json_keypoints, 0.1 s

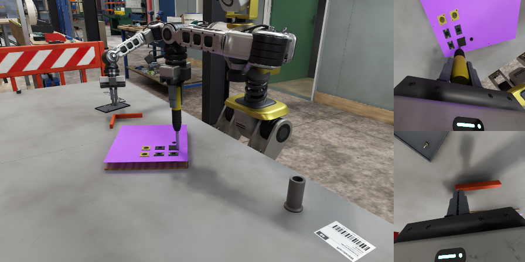R 434 -387 65, 10 31 -95, -96 30 -1, 2. L 394 124 199, 1 0 -100, -87 -50 -1, 30. Base. Camera 836 921 485, -50 -77 -39, -84 55 0
{"right": {"points": [421.4, -423.8, 179.0, 444.2, -390.2, 65.6, 423.3, -383.7, 65.4]}, "left": {"points": [393.3, 124.2, 318.6, 372.4, 111.7, 198.4, 415.9, 136.8, 198.7]}, "base": [0.0, 0.0, 0.000]}

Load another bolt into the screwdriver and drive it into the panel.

{"right": {"points": [416.2, -389.8, 174.9, 436.9, -339.8, 67.3, 416.7, -341.2, 64.7]}, "left": {"points": [394.1, 124.0, 313.6, 376.9, 114.1, 193.6, 411.9, 134.3, 193.6]}, "base": [-0.2, 0.0, 0.000]}
